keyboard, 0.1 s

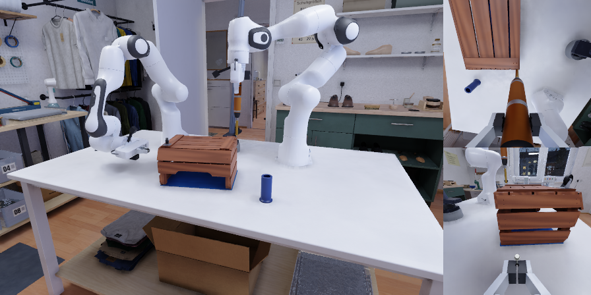R -360 374 1186, 97 12 -22, -22 0 -97, 2. L 66 95 1153, -2 100 -1, 17 2 99, 31. Camera 468, 0 29 96, 100 1 0

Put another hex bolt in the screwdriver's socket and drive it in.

R> z6 L> x31
